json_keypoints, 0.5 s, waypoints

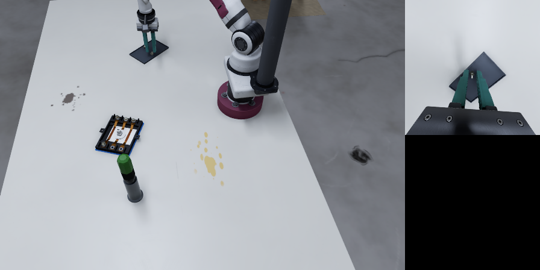R 313 -324 801, 1 0 -100, 98 -18 1, 18. Camera 275 837 1661, -10 -61 -78, -99 15 1
{"arm": {"points": [312.3, -323.7, 920.8, 294.7, -320.1, 800.6, 332.2, -327.0, 801.0]}}

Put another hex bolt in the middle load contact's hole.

{"arm": {"points": [311.5, -322.7, 903.1, 294.1, -320.8, 783.0, 331.1, -324.0, 783.3]}}
